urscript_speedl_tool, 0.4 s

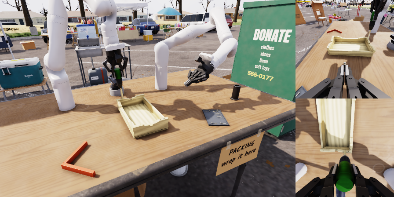R -169 241 831, 5 99 10, -91 9 -41, 33. L 208 299 811, -79 49 -37, -44 -2 90, 2. Camera 460, -2 43 90, 100 4 0

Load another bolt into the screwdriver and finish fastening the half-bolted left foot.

speedl(in_tool([0.050, 0.061, 0.007, 0.39, -0.32, 0.00]), a=5) # right
rq_move(254) # right
speedl(in_tool([0.000, 0.000, 0.000, 0.00, 0.00, 0.00]), a=5) # left
rq_move(255) # left
